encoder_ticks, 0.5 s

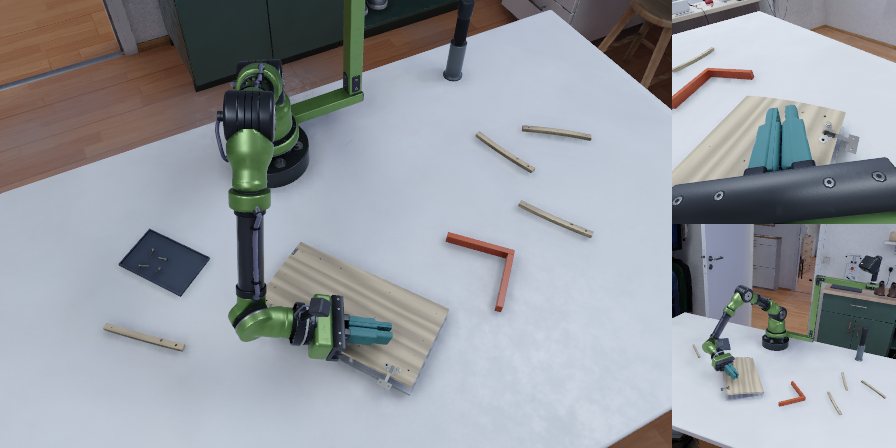R joints 21 53 -5 93 55 95 4, 508 -6 77, 41 87 -28, 91 -41 4, 6. Camera 854 -260 967, -53 26 -81, 45 90 0
2289,2654,1990,3102,2674,3126,2095,6

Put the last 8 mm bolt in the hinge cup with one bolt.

2291,2669,1994,3093,2684,3128,2093,0
